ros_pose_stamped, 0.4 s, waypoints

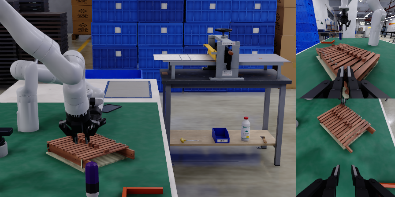R 389 -288 171, 0 50 -86, 100 0 0, 28. L 372 152 67, 0 -99 -17, -100 0 2, 6. Camera 585 -1731 669, 2 97 -24, 100 -2 0
right_pose: {position: {x: 0.3894, y: -0.2875, z: 0.1714}, orientation: {x: -0.683, y: -0.683, z: -0.184, w: 0.184}}
right_gripper: {position: 0.0281}
left_pose: {position: {x: 0.3725, y: 0.1524, z: 0.0669}, orientation: {x: 0.544, y: -0.538, z: 0.451, w: 0.460}}
left_gripper: {position: 0.0062}

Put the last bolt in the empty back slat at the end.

right_pose: {position: {x: 0.3894, y: -0.2877, z: 0.1714}, orientation: {x: -0.683, y: -0.684, z: -0.179, w: 0.182}}
right_gripper: {position: 0.0290}
left_pose: {position: {x: 0.3749, y: 0.1499, z: 0.0679}, orientation: {x: 0.544, y: -0.538, z: 0.451, w: 0.460}}
left_gripper: {position: 0.0053}
